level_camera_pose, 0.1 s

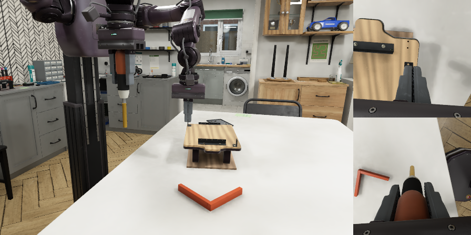R -135 66 641, 0 100 -1, -88 0 48, 34. L 41 222 860, -1 100 1, -100 -1 10, 1. Base. Camera 395, 0 25 97, 100 -1 0
R466516410500600499412500548034 L510555465499600501400499510001 B500500500

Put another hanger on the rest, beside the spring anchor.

R466516410500600499412500548000 L511562465499600500400499509000
